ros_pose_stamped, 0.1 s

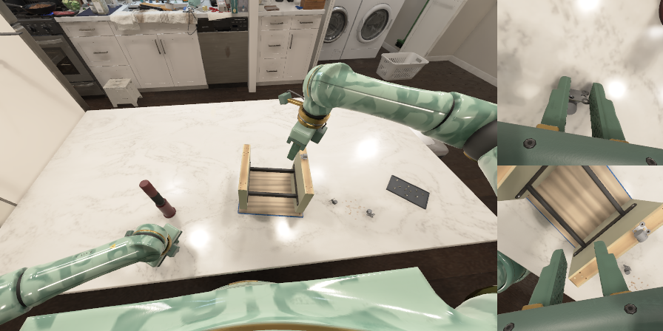R 452 -179 289, 7 9 -99, 78 -63 -1, 31. L 299 239 22, 21 7 -97, 82 -56 13, 22. Base. Camera 117 -8 679, 60 -6 -79, -11 -99 0
right_pose: {position: {x: 0.4518, y: -0.1791, z: 0.2887}, orientation: {x: -0.901, y: -0.430, z: -0.050, w: 0.029}}
right_gripper: {position: 0.0311}
left_pose: {position: {x: 0.2986, y: 0.2386, z: 0.0215}, orientation: {x: 0.875, y: 0.471, z: 0.111, w: 0.017}}
left_gripper: {position: 0.0218}
base: {forward: 0.0000, left: 0.0000, turn_left: 0.000}

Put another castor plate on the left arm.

right_pose: {position: {x: 0.4320, y: -0.1501, z: 0.3043}, orientation: {x: -0.793, y: -0.605, z: -0.073, w: 0.030}}
left_pose: {position: {x: 0.2995, y: 0.2348, z: 0.0372}, orientation: {x: 0.875, y: 0.472, z: 0.104, w: 0.028}}
left_gripper: {position: 0.0000}
